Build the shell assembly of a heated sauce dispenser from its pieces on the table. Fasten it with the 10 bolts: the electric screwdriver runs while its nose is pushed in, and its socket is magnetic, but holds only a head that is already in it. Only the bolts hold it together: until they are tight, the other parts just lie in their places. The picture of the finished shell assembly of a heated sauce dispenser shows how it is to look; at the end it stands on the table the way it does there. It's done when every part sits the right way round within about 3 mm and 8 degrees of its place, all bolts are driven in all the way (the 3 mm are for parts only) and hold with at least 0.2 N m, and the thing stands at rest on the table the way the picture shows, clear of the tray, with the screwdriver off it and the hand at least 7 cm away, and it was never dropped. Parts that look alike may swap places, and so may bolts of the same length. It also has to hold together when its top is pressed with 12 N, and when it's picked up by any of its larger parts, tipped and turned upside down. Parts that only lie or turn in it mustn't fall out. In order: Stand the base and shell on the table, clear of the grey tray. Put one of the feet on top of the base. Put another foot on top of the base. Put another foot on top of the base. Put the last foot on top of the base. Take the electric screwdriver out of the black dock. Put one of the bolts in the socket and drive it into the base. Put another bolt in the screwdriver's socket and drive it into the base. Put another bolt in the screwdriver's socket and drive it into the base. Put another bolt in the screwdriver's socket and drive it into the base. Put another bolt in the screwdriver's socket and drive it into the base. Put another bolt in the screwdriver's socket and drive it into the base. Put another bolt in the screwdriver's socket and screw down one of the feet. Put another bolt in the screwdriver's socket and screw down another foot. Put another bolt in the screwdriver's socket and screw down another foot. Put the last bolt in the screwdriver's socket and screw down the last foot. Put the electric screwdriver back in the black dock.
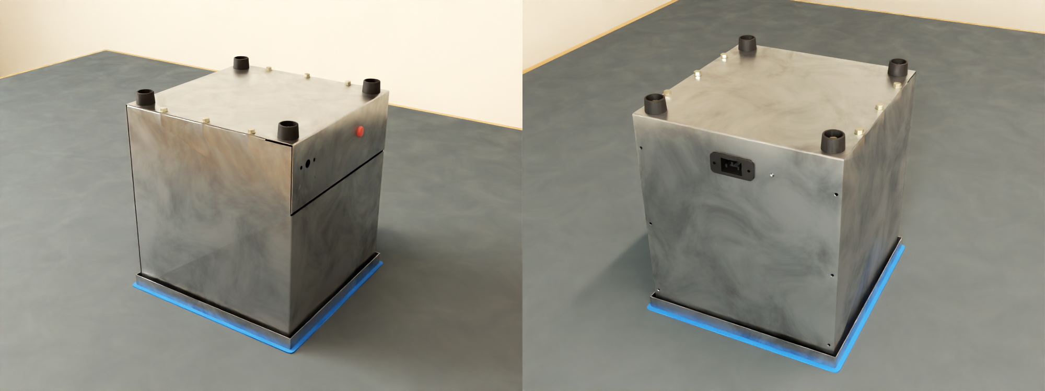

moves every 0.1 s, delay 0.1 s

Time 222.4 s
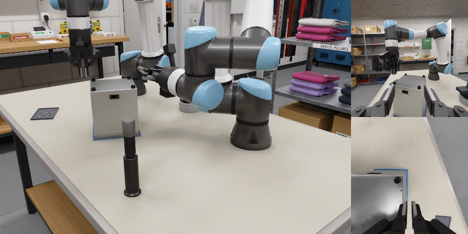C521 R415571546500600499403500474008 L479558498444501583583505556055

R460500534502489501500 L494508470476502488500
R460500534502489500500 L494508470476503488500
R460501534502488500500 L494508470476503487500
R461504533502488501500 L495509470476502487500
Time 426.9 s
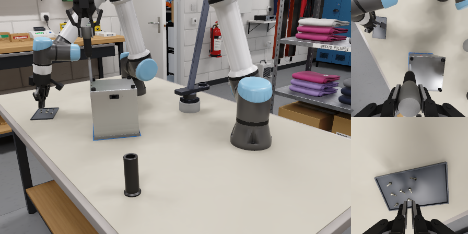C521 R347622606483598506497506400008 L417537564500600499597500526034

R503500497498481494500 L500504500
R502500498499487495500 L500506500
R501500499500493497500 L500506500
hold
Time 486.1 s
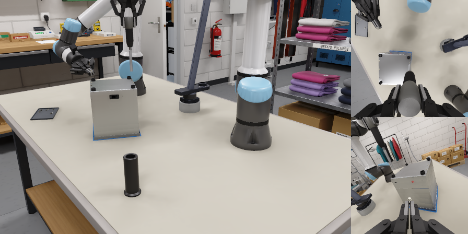C521 R407583606566526429425533442002 L456529574500600498595501530034

L474498516500494500500
L466497521500492500500
L460497524500490500500
L455498526501489500500
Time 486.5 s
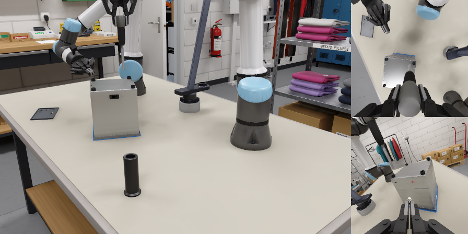C521 R407583606566526430425533442002 L445528580500600497592501538034

L455499526501489500500
L456498526500489500500
L455498527500489500500
L458500524501490500500
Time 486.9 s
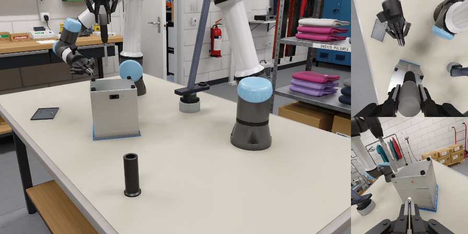C521 R407583606566526430425533442002 L426527591501600497585500553034

L461501522501491500500
L473504516500494500500
L487509508500497500500
L497508502
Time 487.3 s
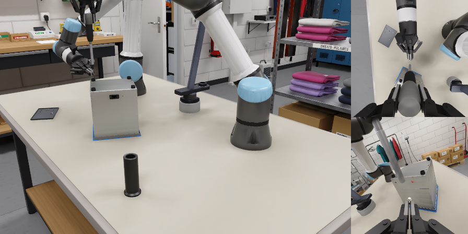C521 R407583606566526430425533442002 L410528601502600498577500564034

hold
L501500499
hold
hold
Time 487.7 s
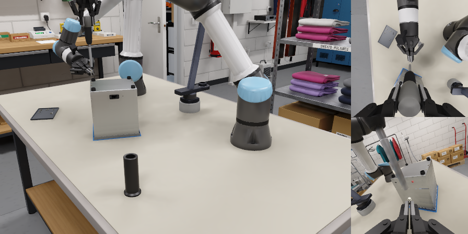C521 R407583606566526429425533442002 L409530601501600498577500564034

L500499500
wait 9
L499500501
L498501504
L497503506
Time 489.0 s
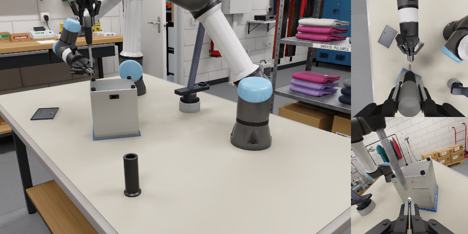C521 R407583606566526429425533442002 L409530601501600498577500564034

L498504505
L499505503
L499504502
L500503501
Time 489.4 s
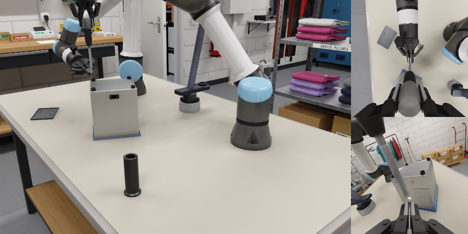C521 R407583606566526429425533442002 L408532603501600498577500564034

L500502500
L500502500
hold
L500501500
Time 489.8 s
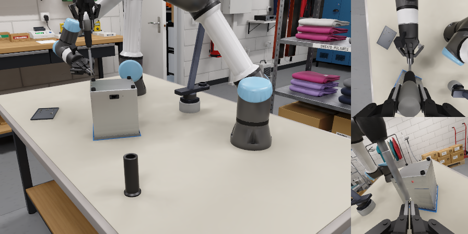C521 R407583606566526429425533442002 L408534603501600498577500564034

L499501499
hold
L499500499
L499500499
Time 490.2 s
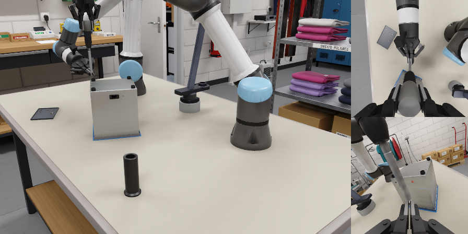C521 R407584606566526430425533442002 L408535603501600498577500564034

L498500499
L498500499
hold
R500499500498500501500 L499499499
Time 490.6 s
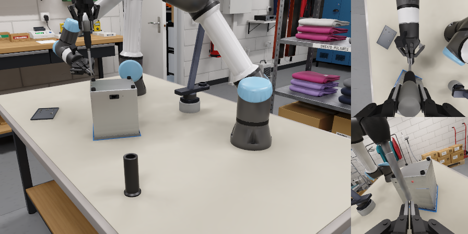C521 R407584606566526429425533442002 L407535603502600498577500564034

R500499499495500506500 L499500499
R499500499492500510500
R499500499491500512500 L500500500
R499500499490499512500
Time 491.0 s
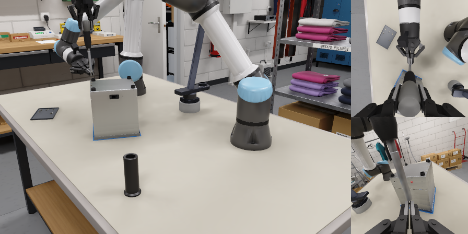C521 R407583606564527428423523441002 L407535603502600498577499564034

R499499499490500512500
R499500499492500511500 L500500501500502501500
R500500500496500506500 L500500501500507501500
R500500500 L500500501500511501500
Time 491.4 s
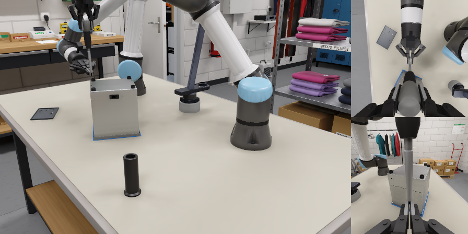C521 R407584605559527424421500439002 L407535603502600498577500563034

L500499501500513501500
L500499501500514501500
L500500501500514501500
L499500500500512501500
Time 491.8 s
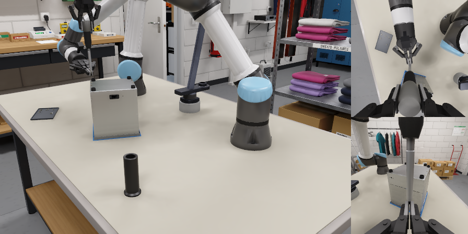C521 R406584605559528424421499439002 L407535603501600498588500548034

hold
L499500500501502500500
hold
L500500501500500501500
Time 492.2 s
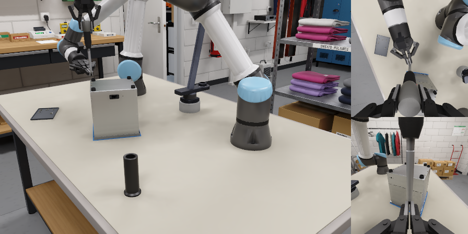C521 R406584605559528424421499439002 L407535603501600498593500538034

hold
hold
hold
hold
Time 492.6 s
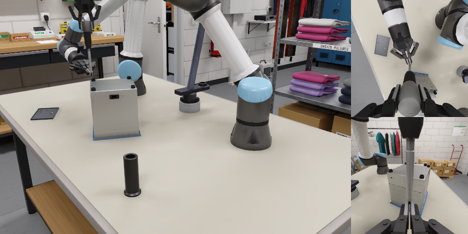C521 R407584605559528424421499439002 L407535603501600497593500538034

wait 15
R500500500500500500503
hold
hold
hold
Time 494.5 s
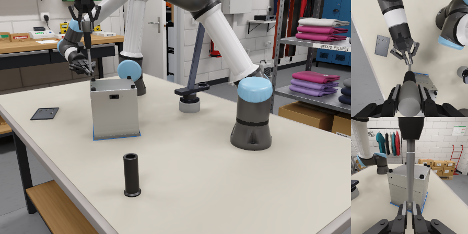C521 R407584605559528424421499439008 L407535603500600498593500538034

L500498500
L500494500
R500499501 L501490498
R497498504 L503489489
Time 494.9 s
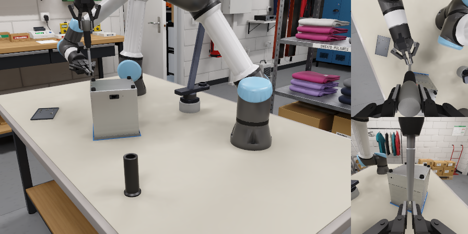C521 R407584605559528424421499439008 L407534603500600498593500538034

R493498508499499501500 L505490478
R486499513499496505500 L508493465
R480502514499492509500 L510497458
R477509509498487516500 L511499455
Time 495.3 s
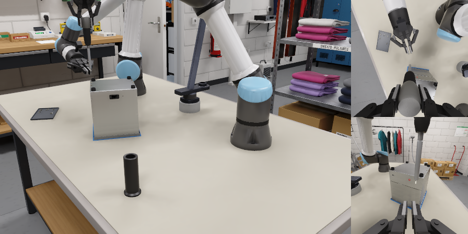C521 R402583610560530426423494436008 L410531592500600498593500538034

R477515504496482522500 L511499456
R477518501496479525500 L512498455
R476519501496479525500 L511498455
R475519501496479526500 L511498454
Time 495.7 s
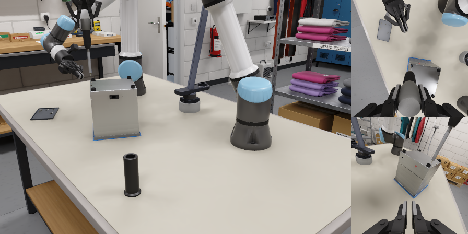C521 R392590612566547441450469419008 L415531572500600498593500538034

R474519501497479526500 L511499454
R474519501498478526500 L511499454
R475520501498478525500 L510499457
R474520501498477525500 L509501462
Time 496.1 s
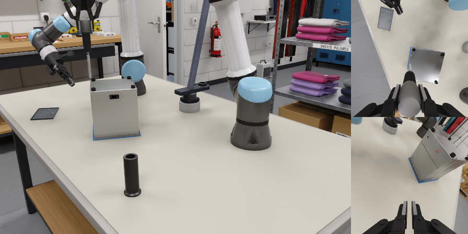C521 R381598612560569459493453412008 L420531552500600498593500538034

R474519502498477525500 L508503471
R473519502499477525500 L505506484
R473520501500477525500 L502508495
R472520501501476525500 L500505500
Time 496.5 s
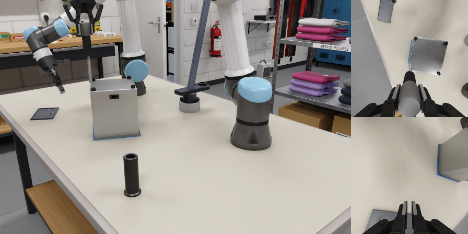C521 R369607613544587476540457419008 L422533541500600498593500538034

R472520502501476524500
R473520502502477524500
R473520501502477524500
R475518501502479523500
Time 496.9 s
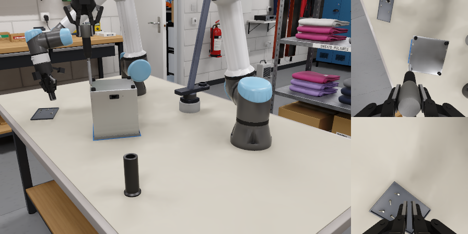C521 R356616614517598489578479440008 L423534541500600498593500538034

R479515501502483519500
R485510500502488514500
R491506500501493509500
R496503500501496505500
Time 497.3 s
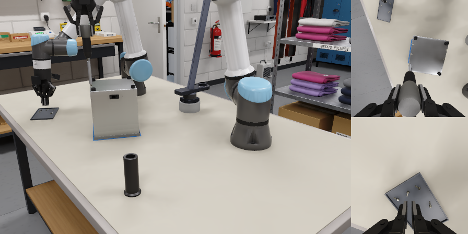C521 R348622614496600493592501460008 L422534541501600498593500538034

hold
hold
hold
hold
hold
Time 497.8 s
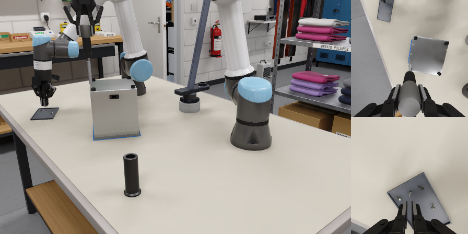C521 R347622614493600494592504462008 L422534541501600498593500538034

hold
hold
hold
hold
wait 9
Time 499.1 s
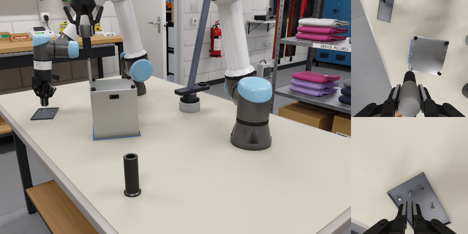C521 R347622614493600494592504462008 L422534541501600498593500538034

hold
hold
hold
hold
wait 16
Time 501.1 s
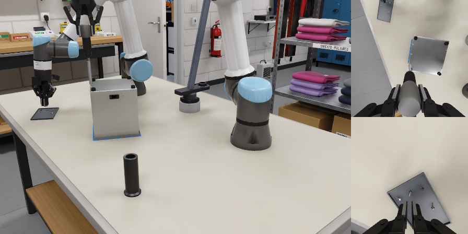C521 R347622614493600494592504462008 L422534541501600498593500538034

hold
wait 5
R500501501 L500500500
R500505501 L499501502
R500509501 L498501504
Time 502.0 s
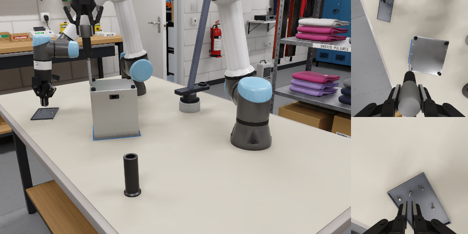C521 R347622614493600494592504462008 L422534541501600498593500538034

R500511501 L499502503
R500510501 L500502501
R501507500
L500500500
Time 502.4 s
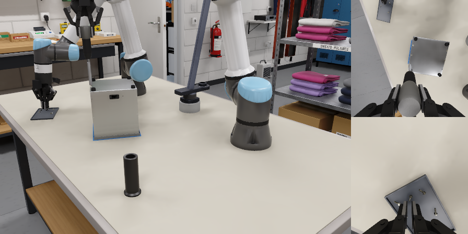C521 R347626614493600494592504462008 L422535542501600498593500538034

R500501500
R499502500 L500500501
hold
R500502500 L500500500
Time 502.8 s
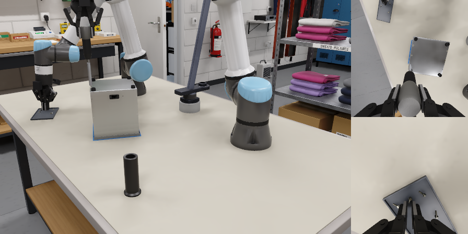C521 R347628614493600494592504462008 L422535543500600498593500538034

R500502500
R500502500
R500502500 L500500500
R500502500499500500503
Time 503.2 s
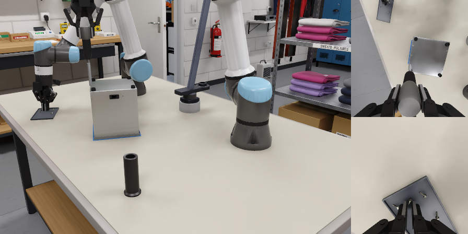C521 R347628614493600494592504462008 L422536543500600498593500538034

R500502500499500500503 L500501500
R501502500500500500496 L500501500
hold
hold
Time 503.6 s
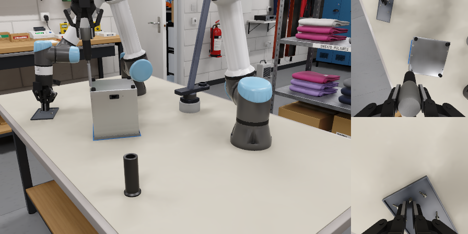C521 R347628614493600493592504462004 L422536543501600498593500538034

hold
hold
hold
hold
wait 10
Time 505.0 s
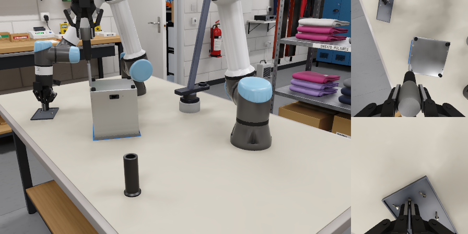C521 R347628614493600493592504462003 L422536543500600498593500538034

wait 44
R500500500
R500495500 L501500500
R501487500500501499500 L501501500
R504477499500504497500
R510473499500508493500 L500500500
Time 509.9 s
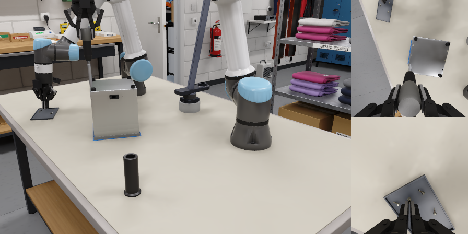C521 R348625614494600493592503461003 L422537543501600498593500538034

R518477498499514487500
R523482497498520482500
R526485497499523479500 L500500500
R527485497499523478500
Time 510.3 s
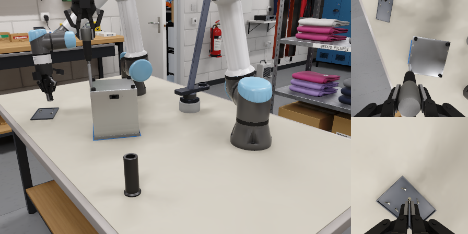C521 R356615613512599491579485440003 L422537543501600498593500538034

R527484496500523479500
R526484496501523479500
R526485497501523478500 L500500500
R526486497502523478500
